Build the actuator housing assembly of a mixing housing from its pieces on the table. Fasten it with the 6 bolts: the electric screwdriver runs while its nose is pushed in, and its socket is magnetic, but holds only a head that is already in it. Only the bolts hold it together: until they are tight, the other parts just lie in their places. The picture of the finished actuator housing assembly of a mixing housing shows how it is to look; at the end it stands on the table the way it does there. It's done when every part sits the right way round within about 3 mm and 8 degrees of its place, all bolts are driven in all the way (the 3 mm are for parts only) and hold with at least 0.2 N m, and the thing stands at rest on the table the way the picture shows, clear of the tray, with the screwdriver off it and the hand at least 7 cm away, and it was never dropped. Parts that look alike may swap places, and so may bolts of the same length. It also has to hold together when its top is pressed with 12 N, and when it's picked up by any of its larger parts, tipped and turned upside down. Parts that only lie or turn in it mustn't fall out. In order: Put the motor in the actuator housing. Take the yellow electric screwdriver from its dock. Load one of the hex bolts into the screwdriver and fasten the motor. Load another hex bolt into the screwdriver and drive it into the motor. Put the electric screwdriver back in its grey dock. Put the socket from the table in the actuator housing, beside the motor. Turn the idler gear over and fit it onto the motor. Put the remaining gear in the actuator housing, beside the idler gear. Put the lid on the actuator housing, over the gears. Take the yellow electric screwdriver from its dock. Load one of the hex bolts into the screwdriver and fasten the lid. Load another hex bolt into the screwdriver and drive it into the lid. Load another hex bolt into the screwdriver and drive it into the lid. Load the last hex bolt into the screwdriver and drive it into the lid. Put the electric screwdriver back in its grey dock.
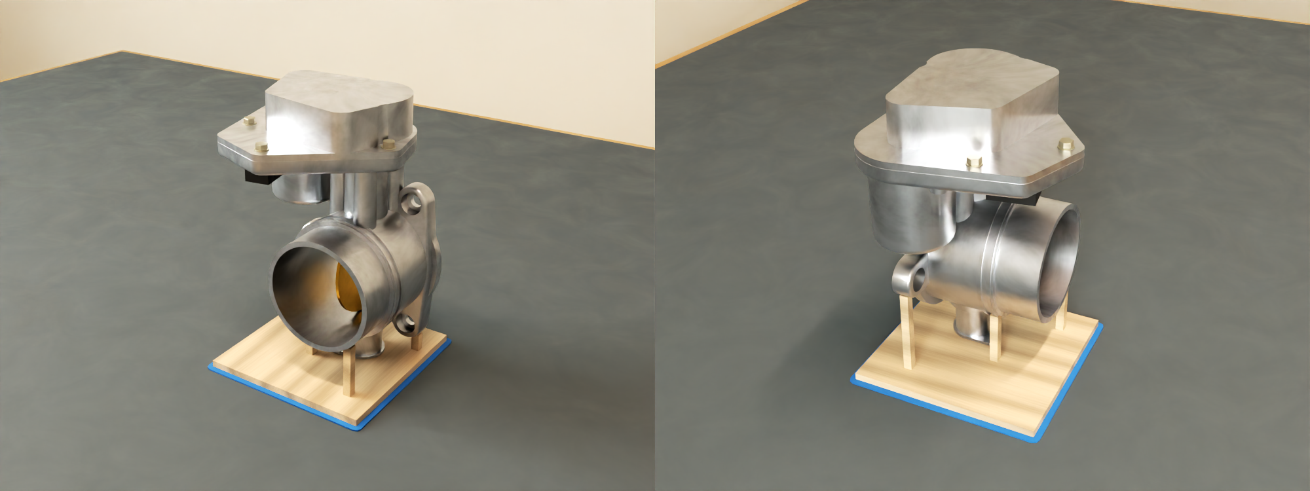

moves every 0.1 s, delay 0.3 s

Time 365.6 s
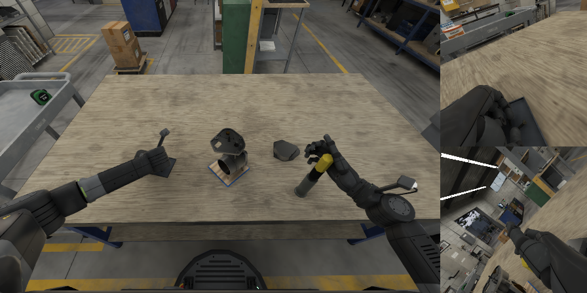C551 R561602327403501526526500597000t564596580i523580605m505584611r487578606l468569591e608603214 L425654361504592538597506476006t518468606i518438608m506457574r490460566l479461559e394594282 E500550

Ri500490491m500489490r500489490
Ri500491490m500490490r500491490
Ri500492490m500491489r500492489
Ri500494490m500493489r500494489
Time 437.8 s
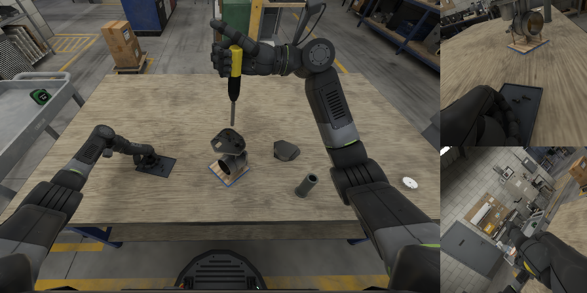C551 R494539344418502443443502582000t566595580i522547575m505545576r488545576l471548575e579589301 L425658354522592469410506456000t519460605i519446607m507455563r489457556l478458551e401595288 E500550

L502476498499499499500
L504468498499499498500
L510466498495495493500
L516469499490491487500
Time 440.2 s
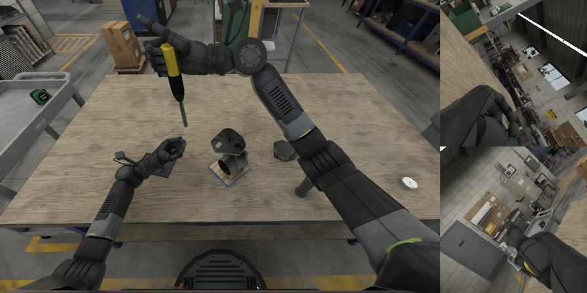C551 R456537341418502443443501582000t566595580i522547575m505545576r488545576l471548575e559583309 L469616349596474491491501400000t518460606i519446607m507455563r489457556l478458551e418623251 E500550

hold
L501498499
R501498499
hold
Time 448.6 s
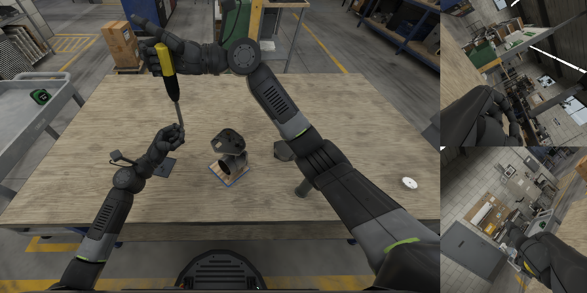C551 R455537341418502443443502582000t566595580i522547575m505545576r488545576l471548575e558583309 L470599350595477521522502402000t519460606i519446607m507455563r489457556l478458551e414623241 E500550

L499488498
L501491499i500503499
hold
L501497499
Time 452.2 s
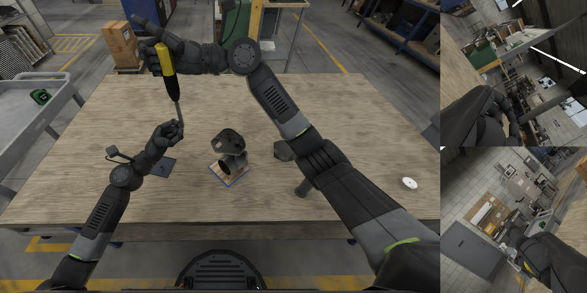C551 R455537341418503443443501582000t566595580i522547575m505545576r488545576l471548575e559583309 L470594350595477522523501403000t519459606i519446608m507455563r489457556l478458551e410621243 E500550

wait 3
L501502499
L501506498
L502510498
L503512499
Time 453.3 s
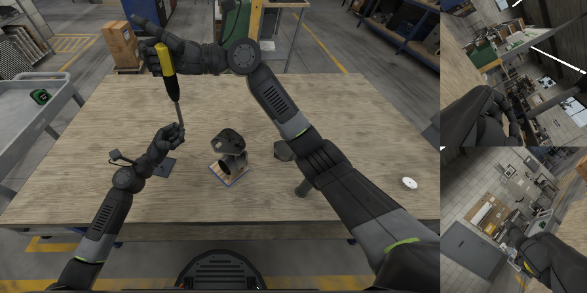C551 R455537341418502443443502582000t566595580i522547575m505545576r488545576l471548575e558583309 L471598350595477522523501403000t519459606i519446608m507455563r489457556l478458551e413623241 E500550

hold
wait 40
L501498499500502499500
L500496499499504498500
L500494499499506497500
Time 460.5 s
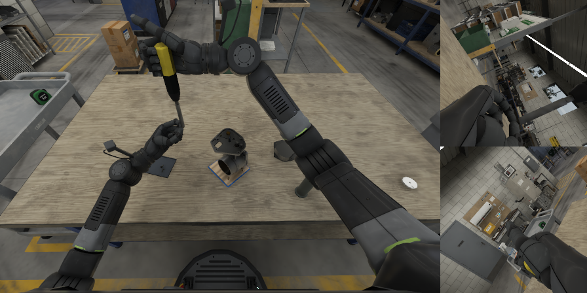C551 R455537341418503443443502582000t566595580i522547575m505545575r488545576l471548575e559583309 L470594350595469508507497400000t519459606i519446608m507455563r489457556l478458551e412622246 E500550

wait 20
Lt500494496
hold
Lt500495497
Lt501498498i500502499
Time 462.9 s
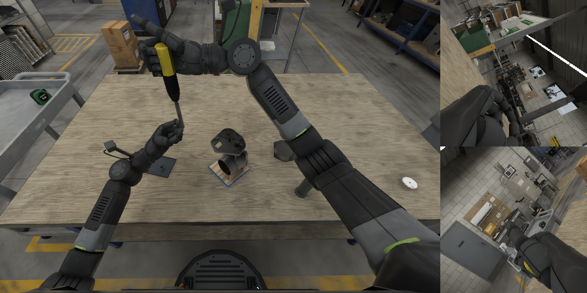C551 R455537341418502443443502582000t566595580i522547575m505545575r488545576l471548575e558583309 L470594350595469508507497400000t519459606i519446608m507455563r489457556l478458551e412622246 E500550

Lt501500500i500499500
Lt501501500
Lt500502500i500498500
Lt500503500i500497500m500500501r500500501
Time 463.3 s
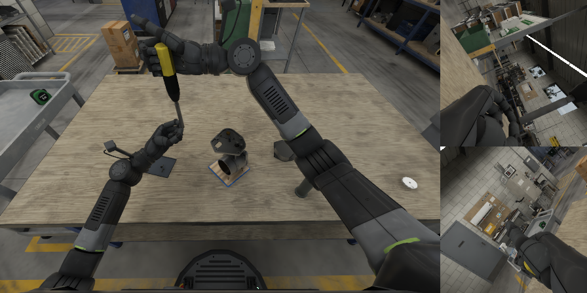C551 R455537341418502443443502582000t566595580i522547575m505545575r488545576l471548575e558583309 L470594350595469508507497400000t519459606i519446608m507455563r489457556l478458551e412622246 E500550

Lt499508502i499493500m500501505r500502503l500500503
Lm500500506r500502506l500501504
Lt499505500i499496500m500500506r500501504l501503504
Lm500500506l501502504
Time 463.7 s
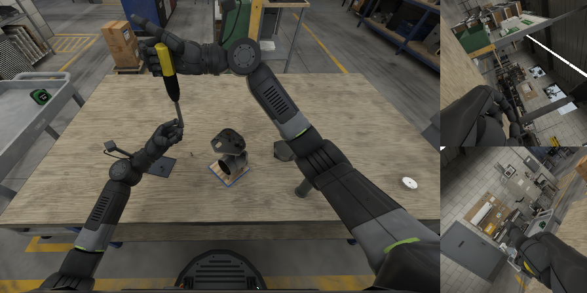C551 R455537341418502443443502582000t566595580i522547575m505545575r488545576l471548575e558583309 L470594350595469508507497400000t519463606i519441608m507456565r490458557l478458552e412622246 E500550

Lm500501505r500500502l501501504
hold
Lr500500502
L495501498r500500502l500500501
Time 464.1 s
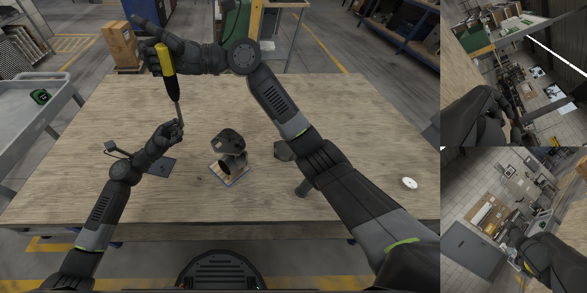C551 R455537341418502443443502582000t566595580i522547575m505545575r488545576l471548575e558583309 L470594350595469508507497400006t518468606i518437608m507456572r490459562l479461557e412622246 E500550

L487504498r500500502
L481507499501502505500
L480508501502506512500r500500501
R506500500 L483508504503509520500e463479519
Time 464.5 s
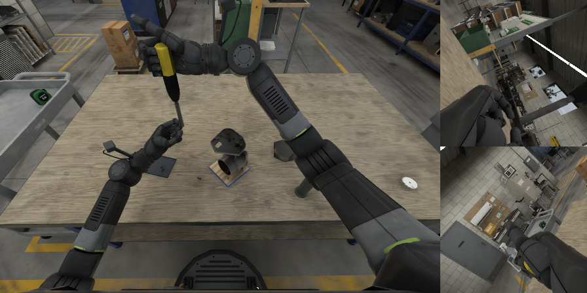C551 R455537341418502443443502582000t566595580i522547575m505545575r488545576l471548575e558583309 L469594350595469508507497400006t518468606i518437608m507457574r490460564l479461559e412622246 E500550

R514502502 L488507506504511525500
R526505505 L492506507505512527500
R536506506 L493505507505513528500
R545508507 L494506507505513529500
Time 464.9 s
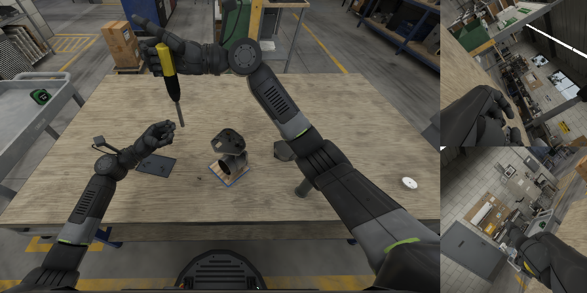C551 R457537341418502443443502582000t566595580i522547575m505545575r488545576l471548575e560584309 L462599351600491497497501400006t518468606i518437608m507457574r490460566l479461559e401615251 E500550

R550509508500499500500 L494506506505512529500
R552510510500499501500 L494506506505511527500
R553511511 L495506505504510524500
R551512511 L497505504504508519500
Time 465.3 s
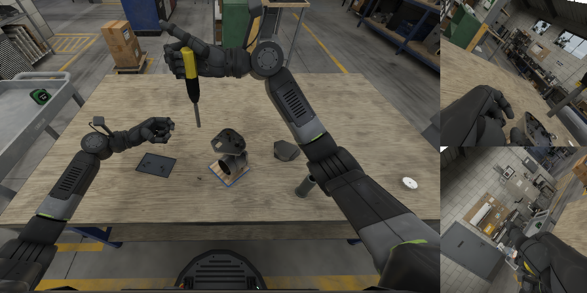C551 R470540344418502443444502582000t566595580i522547575m505545575r488545575l471548575e566586306 L459603353596523483481503402006t518468606i518437608m507457574r490460566l479461559e393607260 E500550

R549512511501500500500e524503489 L499503502503506514500
R538516508 L499501501502504509500
R525522505
R510524502
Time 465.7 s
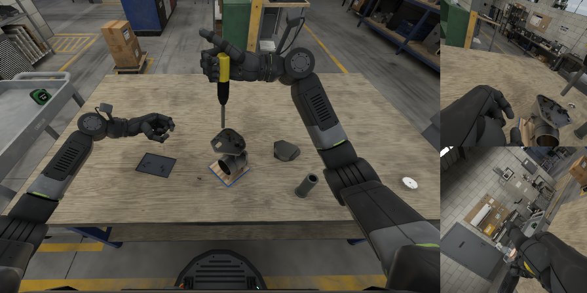C551 R491546349418501443443501582000t566595580i522547575m505545575r488545575l471548575e578591300 L456607354581552473468501405006t518468606i518437608m507457574r490460566l479461559e388597271 E500550

R503521500
R500513500
hold
hold
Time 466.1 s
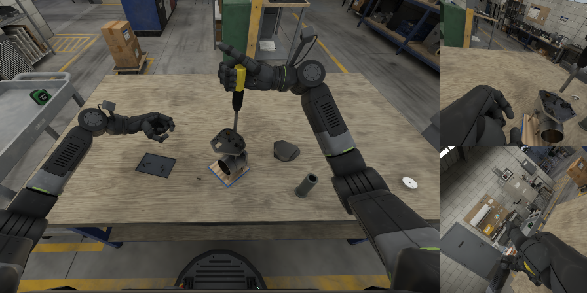C551 R498555351418501443443501582000t566595580i522547575m505545575r488545575l471548575e581594296 L456607355578556472466501406006t518468606i518437608m507457574r490460566l479461559e388596272 E500550

hold
hold
hold
hold
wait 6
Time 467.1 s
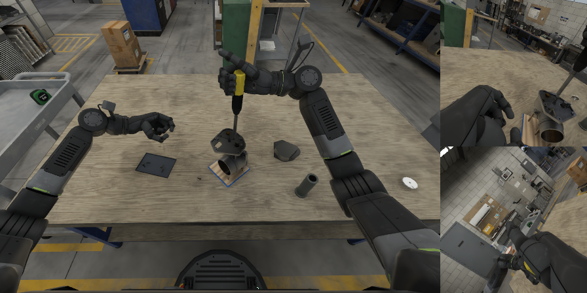C551 R498557351418501443443501582000t566595580i522547575m505545575r488545575l471548575e581595296 L456607355578556472466501406006t518468606i518437608m507457574r490460566l479461559e388596272 E500550

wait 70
Lt500499500i500501500
R501493498 L505498495501500502500
R502484498 L512497489502500504500t500496499i500504499m500500499r500500499l500500499
R502474498 L523495482504501507500t500495498i501505498m500500497r500500497l501500497
R501467498 L533495477505501510500t500495498i501505498m500500497
R498465493 L538501474507501513500m500500497r500500497l501499497
R495466488 L538510473508501515500t499503502i499498502m500500502r500500502l500500502
R492473483 L529525479508502516500r500500502l500500502
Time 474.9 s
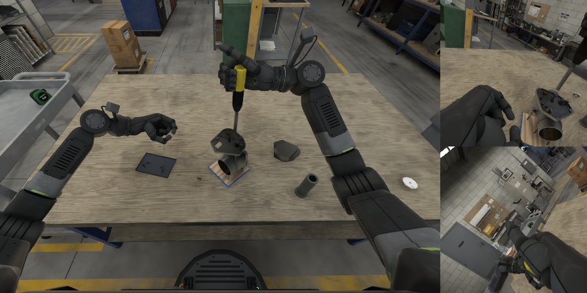C551 R498550351418501443443501582000t566595580i522547575m505545575r488545575l471548575e581591299 L462607350574561473465501406000t518464605i519442606m507457572r490460564l479461558e387595271 E500550

R491482483 L516540488508502516500t500504502
R493491487 L506550496508501515500i500499500m500500502r500500502l500500502
L503554497508501514500
L502554497507501514500l500500501
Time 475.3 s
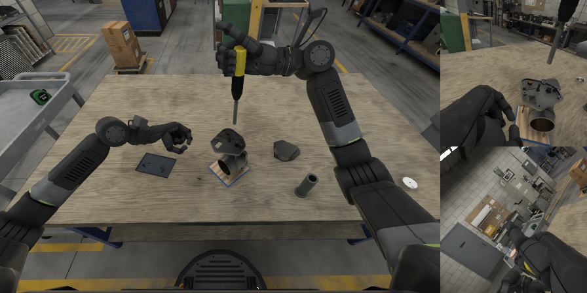C551 R496540347418501443443501582000t566595580i522547575m505545575r488545575l471548575e581588301 L473611343562575478463503407001t517465606i518441608m507457572r490460564l479461558e387596271 E500550

L501552496507501513500
L501548497505501510500
L501544498503500506500
L500535500502500503500
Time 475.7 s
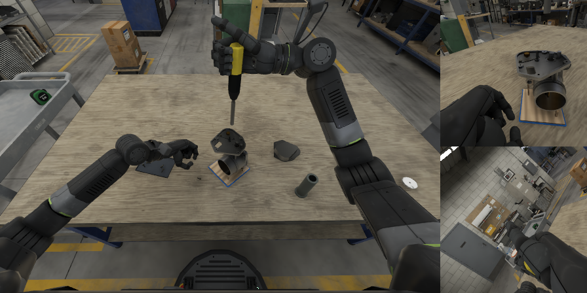C551 R494538345418501443443501582000t566595580i522547575m505545575r488545575l471548575e582588301 L474632342546588486461505408003t518466606i518440608m507457574r490460566l479461560e390601268 E500550

L500526499
L500515499
L501506498
L500501499
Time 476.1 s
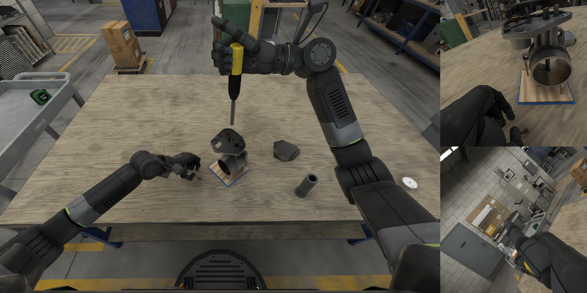C551 R494538345418501443443501582000t566595580i522547575m505545575r488545575l471548575e581588301 L474650341537592489460506409003t518467606i518440608m507457574r490460566l479461560e394606265 E500550

hold
hold
hold
hold
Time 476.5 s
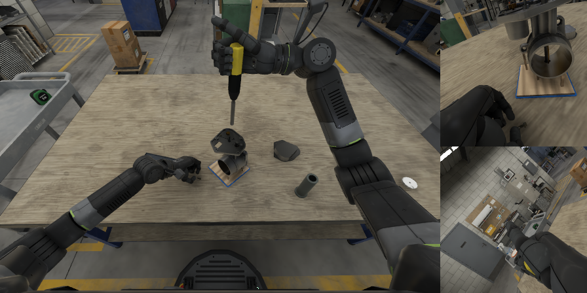C551 R494538345418501443443501582000t566595580i522547575m505545575r488545575l471548575e581588301 L474654341537592490460506409003t518467606i518440608m507457574r490460566l479461560e395607265 E500550

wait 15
L502500498
L506502497
L508505496
L506508496
L502507497
hold
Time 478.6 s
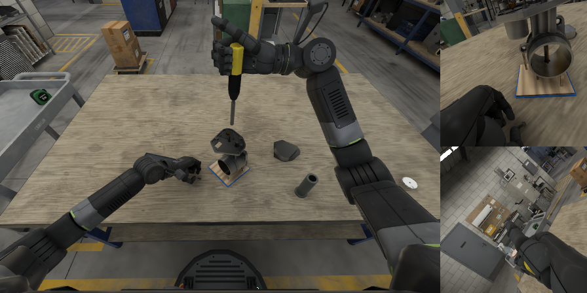C551 R494538345418501443443501582000t566595580i522547575m505545575r488545575l471548575e581588301 L475655341537592490460506409003t518467606i518440608m507457574r490460566l479461560e396608264 E500550

hold
hold
hold
hold
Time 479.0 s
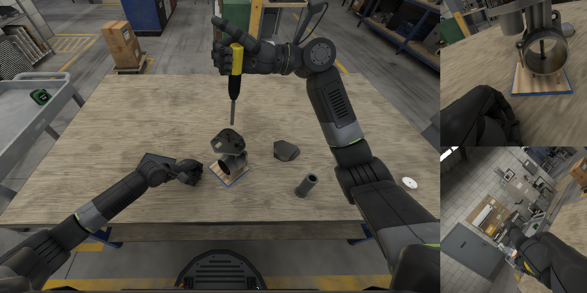C551 R494538345418501443443501582000t566595580i522547575m505545575r488545575l471548575e581588301 L476657340537592490460506409003t518467606i518440608m507457574r490460566l479461560e397608264 E500550

L501500499
L501502499
L500504499
L500504499
L500503499
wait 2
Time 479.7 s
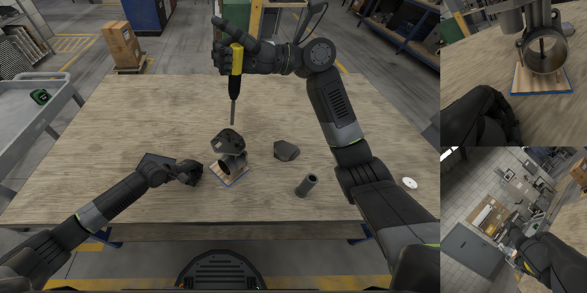C551 R494538345418501443443501582000t566595580i522547575m505545575r488545575l471548575e581588301 L476658340537592490460506409003t518467606i518440608m507457574r490460566l479461560e397609264 E500550

Lt499498500i500503499m500500499r500500499l500500499
L501501499t500495499i501505498m500500497r500500497l500500497
Lt500494498m500500497l501500497
Li501503498m500500497r500500497
Li500502499m500500497r500500497l501499497
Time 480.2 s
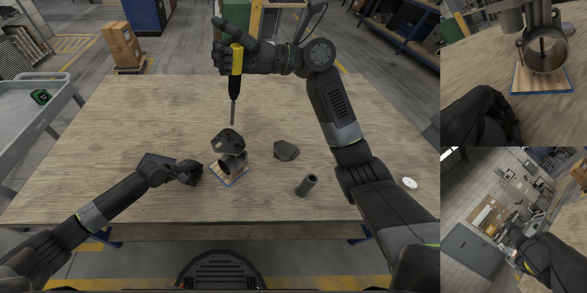C551 R494538345418501443443501582000t566595580i522547575m505545575r488545575l471548575e581588301 L476658340537592490460506409002t518466606i518441607m507457573r490460565l479461559e397609264 E500550

Lt499498500i500502500m500500497
L500500499m500500497r500500497l500500498
Lt499498500i500502500m500500497r500499497l500500498
L500501499t500497499i501503499m500500497l500500498
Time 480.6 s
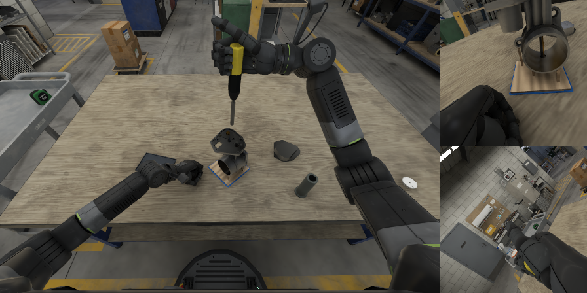C551 R494538345418501443443501582000t566595580i522547575m505545575r488545575l471548575e581588301 L476659340537592490460506409000t519461604i519445605m507457570r490460562l479461556e397609264 E500550

Lm500500497r500499497l500499498
R500498499 Lm500499498
Li500503499r500499498l500499499
Lm500499499l500499499
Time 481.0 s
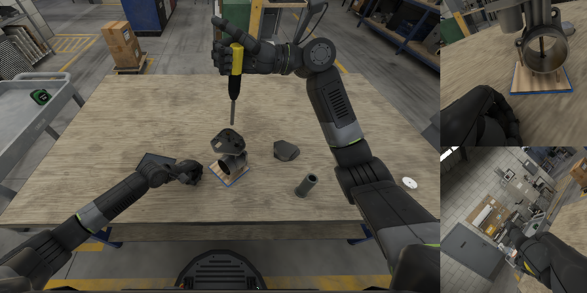C551 R494538345418501443443501582000t566595580i522547575m505545575r488545575l471548575e581588301 L476659340537592490460506409000t518461604i519446606m507457565r490459558l479460553e397609264 E500550

Lm500499499r500499499
Lr500499499
hold
hold
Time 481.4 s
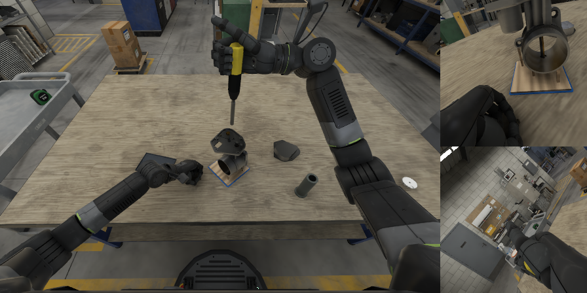C551 R494538345418501443443501582000t566595580i522547575m505545575r488545575l471548575e581588301 L476659340537592490460506409000t519461604i519446606m507456563r490458556l478459551e397609264 E500550

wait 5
Le505507495
hold
hold
hold
hold
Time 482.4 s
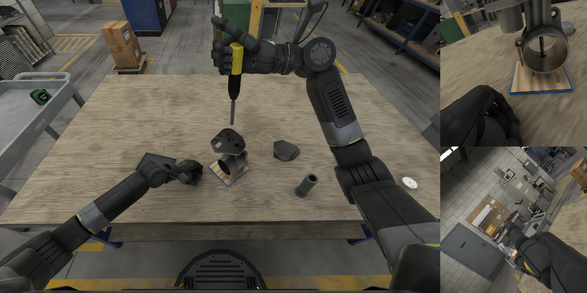C551 R494538345418501443443501582000t566595580i522547575m505545575r488545575l471548575e581588301 L476658340537592490460506409000t519460604i519446606m507455563r490457556l478458551e398610263 E500550

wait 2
Lt500497500
hold
L500502499
L500502499i501504498
Lt500497499
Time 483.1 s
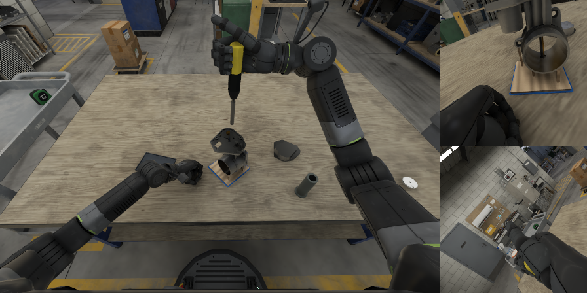C551 R494537345418501443443501582000t566595580i522547575m505545575r488545575l471548575e581588301 L476658340537592490460506409000t519460604i519446606m507455563r490457556l478458551e398610263 E500550

hold
hold
hold
hold
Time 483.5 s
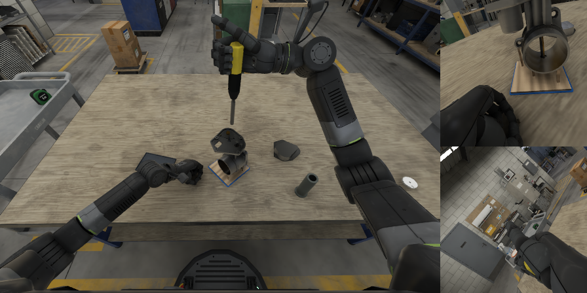C551 R494537345418501443443501582000t566595580i522547575m505545575r488545575l471548575e581588301 L476658340537592490460506409000t519460605i520446606m507455563r490457556l478458551e398610263 E500550

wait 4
L500500499
L500497499
L500493499
L500488499
L500482499t500496499
L500474499
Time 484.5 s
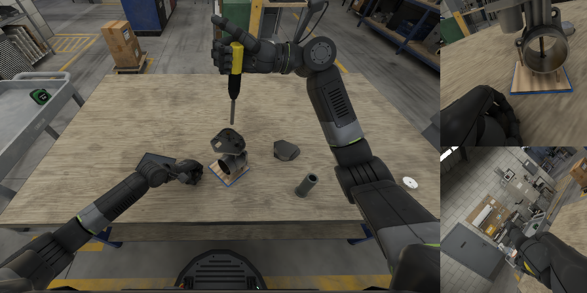C551 R494538345418501443443501582000t566595580i522547575m505545575r488545575l471548575e581588301 L476658340537592490460506409000t519460605i520446607m507455563r490457556l478458551e398610263 E500550

L499470501498500498500
L498468503495500494500t500496498
L497471504490501489500
L495475506487501483500
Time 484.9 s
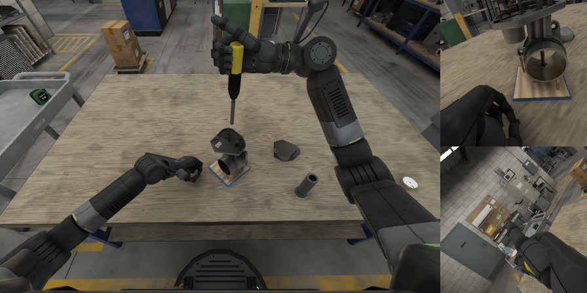C551 R494537345418501443443501582000t566595580i522547575m505545575r488545575l471548575e581588301 L476651340537592490460506409000t518460605i520446607m507455563r490457556l478458551e397609263 E500550

L494479507485500478500
L492480508485499475500
L492481507485498473500
L493482507487497472500
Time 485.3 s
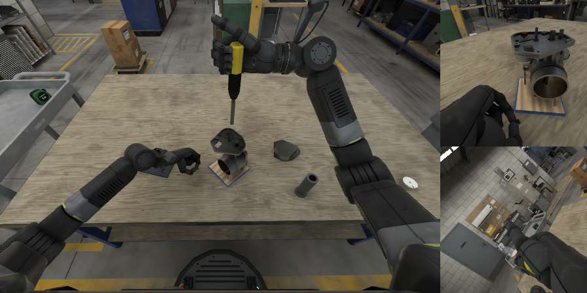C551 R494538345418501443443501582000t566595580i522547575m505545575r488545575l471548575e581588301 L475640342551583478460501408000t518460605i520446607m507455563r490457556l478458551e394605267 E500550

R497498498 L494483506489496472500
R489498498 L494483505491495472500
R477498496 L495483504491494472500
R464498495e483496508 L495484503492492472500
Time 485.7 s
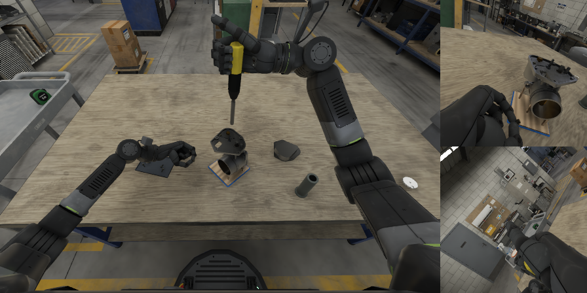C551 R494538345418501443443501582000t566595580i522547575m505545575r488545575l471548575e581588301 L473631345580550467463498407000t518460605i520446607m507455563r490457556l478458551e396607266 E500550

R454497493 L496484503493491473500
R447496493 L496485503494489473500
R445496492 L497486503495488474500
R448496493 L497488503496488476500
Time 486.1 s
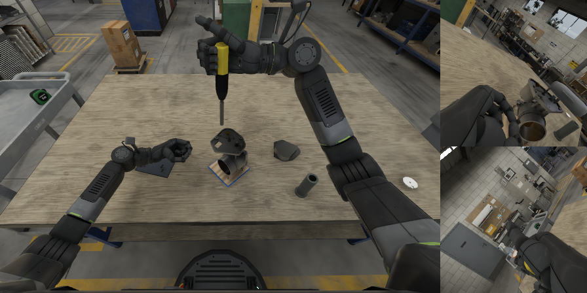C551 R484537344418501443443501582000t566595580i522547575m505545575r488545575l471548575e577587303 L471625347594519470470499405000t518460605i520446607m507455563r490457556l478458551e401612263 E500550

R456497494 L498489502497490480500
R466498496 L499491501497492485500t501496498
R478499497 L500493499498494490500
R490498498
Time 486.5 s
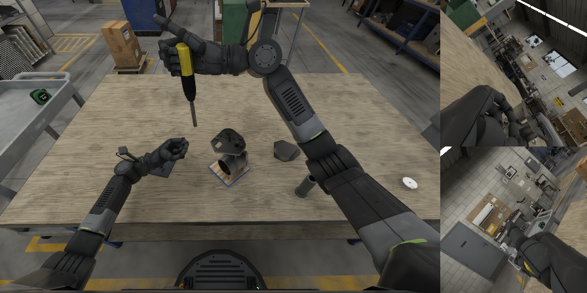C551 R461537341418501443443501582000t566595580i522547575m505545575r488545575l471548575e563585308 L470618349597482486486501401000t518460605i520446607m507455563r490457556l478458551e413620255 E500550

R498498499
hold
hold
hold
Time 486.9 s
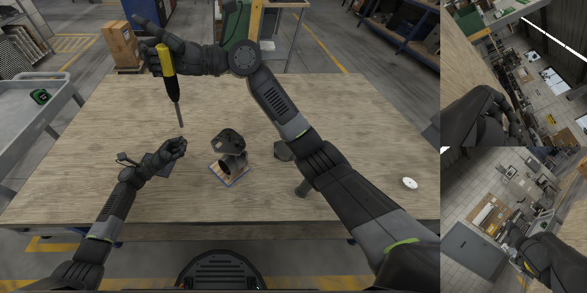C551 R455537341418501443443501582000t566595580i522547575m505545575r488545575l471548575e559584309 L469616349596473492492500400000t519460605i520446607m507455563r490457556l478458551e416622252 E500550

hold
R501498498
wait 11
Li500504498
hold
hold
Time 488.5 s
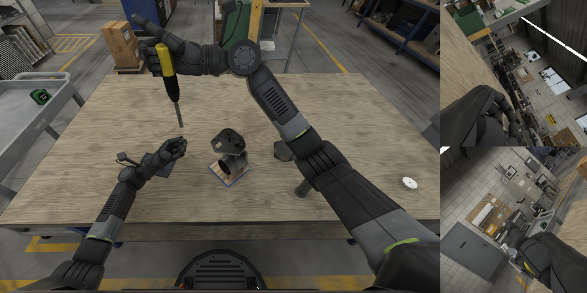C551 R455537341418501443443501582000t566595580i522547575m505545575r488545575l471548575e558584309 L469617349596474492492500400000t519460605i520446607m507455563r490457556l478458551e416622252 E500550

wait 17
L501493499500498500500
L501486499500495501500
L502478498500493502500
L503473497501491502500
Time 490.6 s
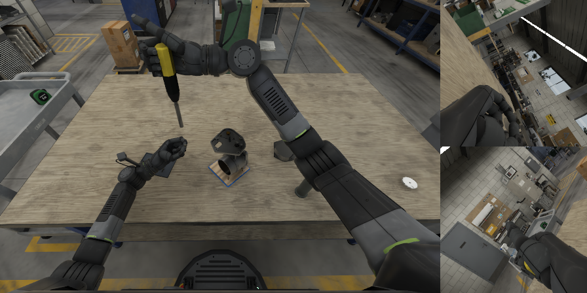C551 R455537341418501443443501582000t566595580i522547575m505545575r488545575l471548575e558584309 L469616349596474492492500400000t519460605i519446607m507455563r490457556l478458551e416622252 E500550

L503470497501490502500
L502470498501489501500e488497488
L501474499500491501500
L502479499500493501500
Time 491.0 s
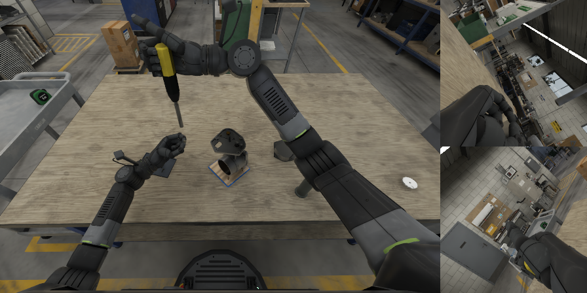C551 R455537341418501443443501582000t566595580i522547575m505545575r488545575l471548575e559584309 L470608349597476501502500400000t519460605i519446607m507455563r490457556l478458551e413622246 E500550

L502487498
L501494498500498500500
L501498499
hold
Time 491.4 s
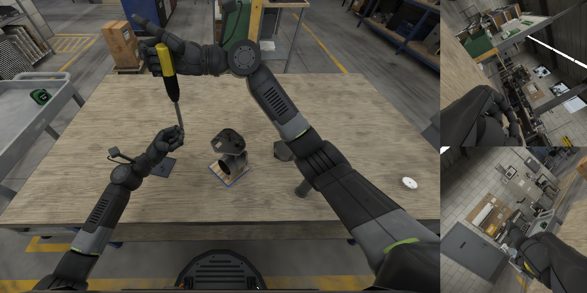C551 R455537341418501443443501582000t566595580i522547575m505545575r488545575l471548575e558584309 L470599350597477512513501401000t519460605i519446607m507455563r490457556l478458551e408620244 E500550

hold
hold
hold
hold
hold
